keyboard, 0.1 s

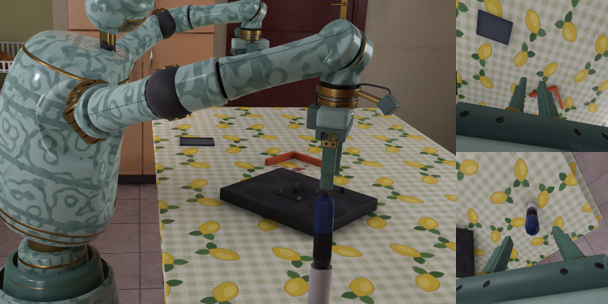R 185 352 983, 0 100 0, -29 0 -96, 69. L 80 386 1948, 0 100 0, 98 0 18, 20. Base. Camera 617, 1 31 95, 100 -4 0

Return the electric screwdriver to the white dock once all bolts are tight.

esc
